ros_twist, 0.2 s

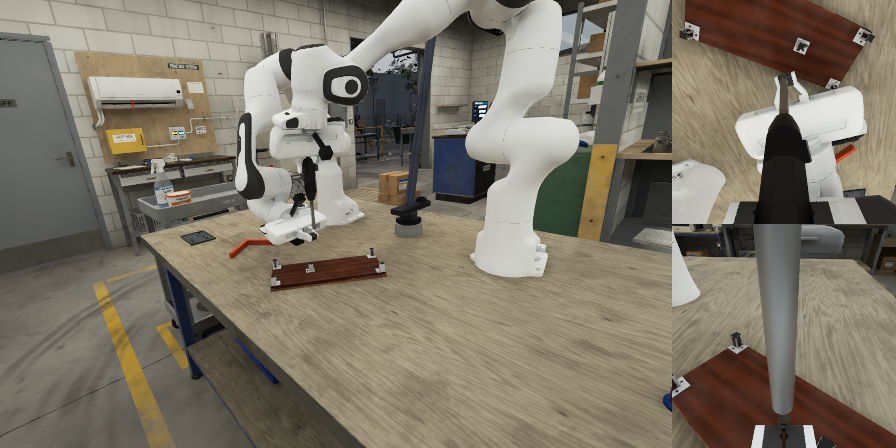R 414 -36 862, -8 96 -27, 100 8 0, 2. L 411 -23 1061, -5 -24 -97, 98 -22 1, 28. Camera 923 667 1168, -62 -72 -30, -74 67 -7

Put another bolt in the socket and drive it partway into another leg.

right_twist: {linear: {x: -0.002, y: 0.002, z: 0.000}, angular: {x: 0.00, y: 0.00, z: 0.00}}
right_gripper: {position: 0.000}
left_twist: {linear: {x: 0.006, y: -0.006, z: -0.030}, angular: {x: 0.00, y: 0.02, z: 0.00}}
left_gripper: {position: 0.000}
